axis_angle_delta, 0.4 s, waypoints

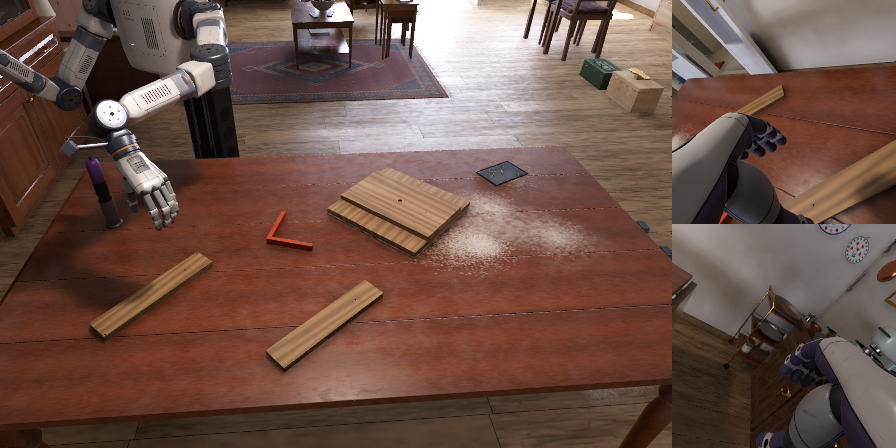R 640 -241 265, 37 9 -93, 89 24 38, 66, tips 15 6 124, 21 87 125, 4 87 125, -12 88 121, -27 88 109. L 702 501 213, 7 -1 -100, -21 -98 -1, 84, tips 15 3 124, 21 -96 126, 4 -96 125, -12 -97 122, -28 -97 106. Base. Camera 1273 1252 856, -71 -34 -62, -44 90 0

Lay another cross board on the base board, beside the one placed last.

right position: 0.0 0.0 -5.0; gripper: 6.6; thumb: 0.0 -0.1 0.0; index: 0.1 0.0 0.0; middle: 0.0 0.0 0.0; ring: 0.0 0.0 0.0; little: 0.0 0.1 -0.1
left position: 0.0 0.0 -5.1; gripper: 8.4; thumb: 0.0 0.0 0.0; index: 0.0 0.0 0.0; ring: 0.0 0.0 0.0; little: 0.0 0.0 0.0
base: 0.0 0.0 0.0
